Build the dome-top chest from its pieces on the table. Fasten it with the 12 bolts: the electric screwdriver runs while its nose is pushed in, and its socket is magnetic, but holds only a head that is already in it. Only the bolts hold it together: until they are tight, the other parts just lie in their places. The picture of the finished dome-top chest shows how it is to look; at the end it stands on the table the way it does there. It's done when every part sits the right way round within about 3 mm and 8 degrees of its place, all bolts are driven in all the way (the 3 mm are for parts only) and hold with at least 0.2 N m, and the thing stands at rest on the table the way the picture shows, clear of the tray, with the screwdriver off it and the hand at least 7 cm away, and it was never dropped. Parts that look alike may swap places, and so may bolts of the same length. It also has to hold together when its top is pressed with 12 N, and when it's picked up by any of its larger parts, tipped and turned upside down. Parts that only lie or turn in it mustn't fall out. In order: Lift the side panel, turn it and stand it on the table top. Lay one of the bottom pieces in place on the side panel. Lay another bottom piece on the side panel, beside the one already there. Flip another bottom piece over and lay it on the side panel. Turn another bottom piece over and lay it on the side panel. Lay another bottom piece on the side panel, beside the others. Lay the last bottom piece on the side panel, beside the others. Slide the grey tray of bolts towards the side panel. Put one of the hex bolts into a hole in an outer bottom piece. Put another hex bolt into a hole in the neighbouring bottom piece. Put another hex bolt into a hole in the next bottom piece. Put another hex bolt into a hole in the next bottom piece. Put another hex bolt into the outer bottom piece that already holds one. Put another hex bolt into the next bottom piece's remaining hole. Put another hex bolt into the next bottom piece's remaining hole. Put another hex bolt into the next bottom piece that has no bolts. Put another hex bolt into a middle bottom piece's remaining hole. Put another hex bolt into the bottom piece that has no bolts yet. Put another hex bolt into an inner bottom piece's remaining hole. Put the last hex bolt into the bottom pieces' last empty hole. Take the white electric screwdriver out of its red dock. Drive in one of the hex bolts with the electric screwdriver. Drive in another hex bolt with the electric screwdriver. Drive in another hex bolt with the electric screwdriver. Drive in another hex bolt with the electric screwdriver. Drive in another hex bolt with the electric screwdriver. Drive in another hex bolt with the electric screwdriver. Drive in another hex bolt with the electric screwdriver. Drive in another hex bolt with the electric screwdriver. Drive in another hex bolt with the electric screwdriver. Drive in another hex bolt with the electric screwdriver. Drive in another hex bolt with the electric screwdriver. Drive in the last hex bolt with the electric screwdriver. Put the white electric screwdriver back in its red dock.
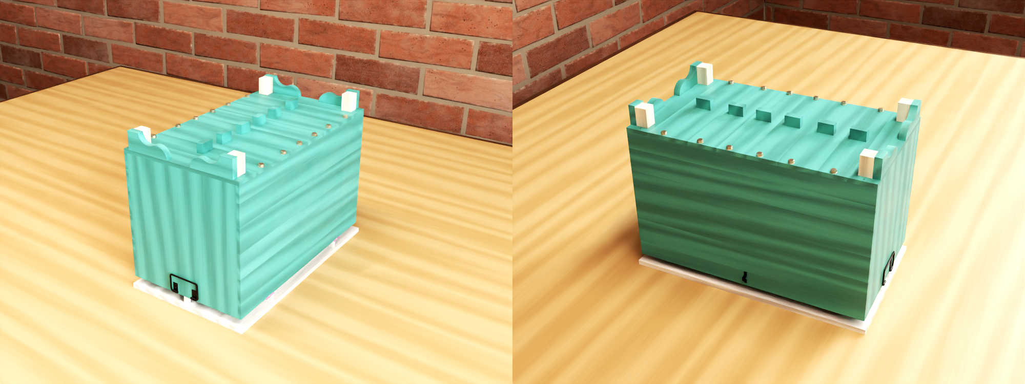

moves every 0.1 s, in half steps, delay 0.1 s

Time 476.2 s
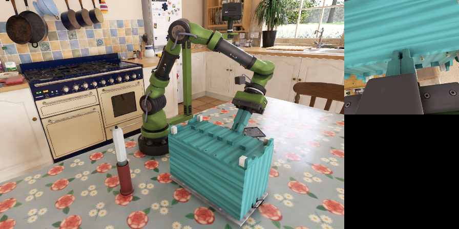C523 R547579401452576456568500426006e507501440

hold
hold
R498504499500498500500
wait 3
R498502499
R497502500
R500502500
hold
R501504498
hold
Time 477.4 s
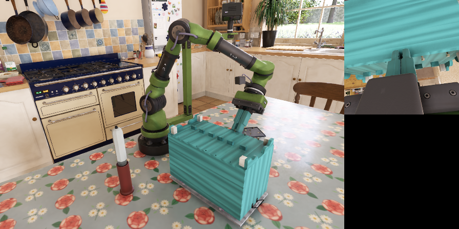C523 R547579401452576456568500427006e507501440

R501502496
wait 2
R498502496
R496502495
hold
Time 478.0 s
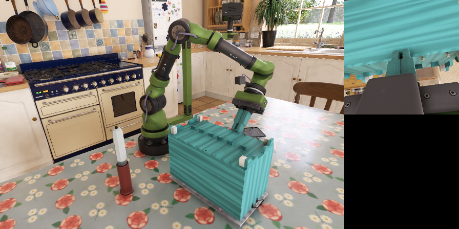C523 R547579401452576456568500427006e507501440

R497502498
R494502498
R496502499500502500500
R497504500
R499504502500504500500
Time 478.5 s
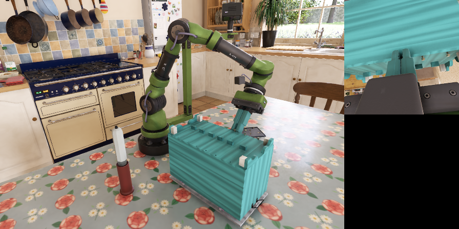C523 R547579401453576456568500427006e506501440

hold
R499502502
R500502500502500501500
R500502500502498501500
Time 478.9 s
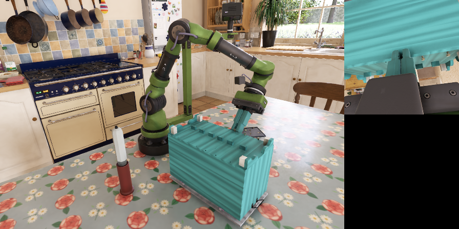C523 R547579401452576456567499426006e507501440

hold
R502504501
hold
R503502502
R505502504
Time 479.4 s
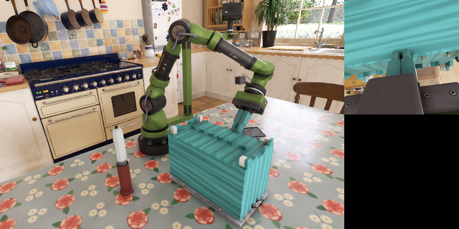C523 R547579401452576456568500426006e507501440

R506502502
R507502500
R507502500501498498500
R500500500500500500500
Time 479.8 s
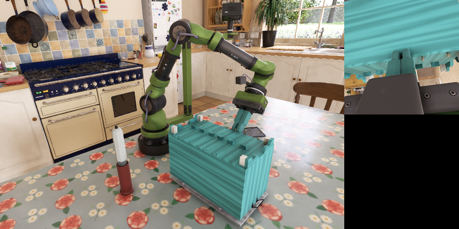C523 R548579401451576456567501426006e507501440

hold
hold
hold
hold
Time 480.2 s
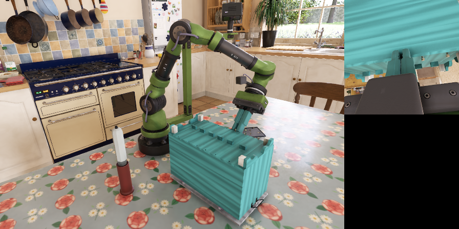C523 R548579401451576456567501426006e507501440

hold
hold
hold
hold
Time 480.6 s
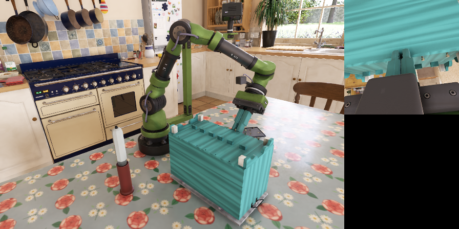C523 R548579401451576456567501426006e507501440

hold
hold
hold
hold
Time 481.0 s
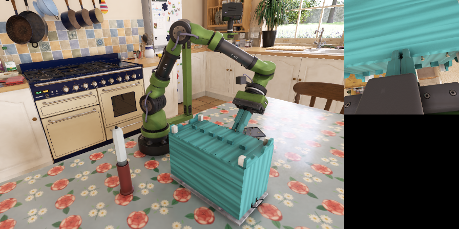C523 R548579401451576456567501426006e507501440

hold
hold
hold
hold
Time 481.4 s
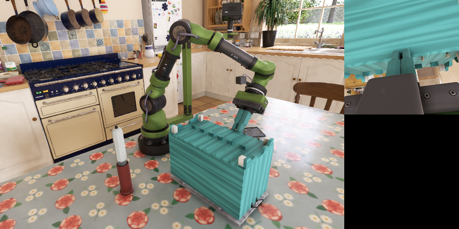C523 R548579401451576456567501426006e507501440

hold
hold
hold
hold
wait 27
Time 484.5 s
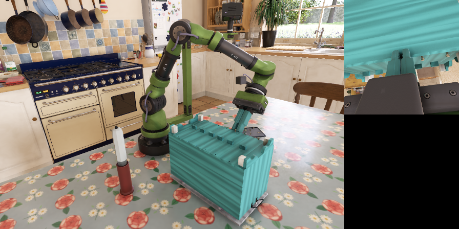C523 R548579401451576456567501426006e507501440

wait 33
R500500500500500500514
R500500500500500500504
hold
hold
hold
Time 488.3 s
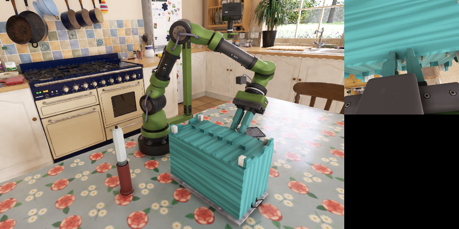C523 R548579401451576456567500426020e507501440

hold
hold
hold
hold
